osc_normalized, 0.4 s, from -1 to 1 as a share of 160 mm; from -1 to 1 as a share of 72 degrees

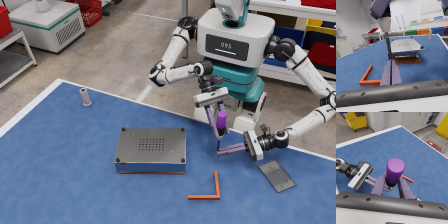R 527 141 254, 46 54 -71, 76 -65 0, 36. L 513 140 108, 54 -81 -20, -83 -56 0, 2. Base. Camera 1268 360 1111, -61 -38 -70, -49 87 -5

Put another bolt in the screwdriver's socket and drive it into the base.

[0.008, -0.007, -0.039, 0.000, 0.000, 0.000, 0.99, -0.002, -0.002, 0.001, -0.003, 0.001, 0.001, 1.00, 0.000, 0.000, 0.000]
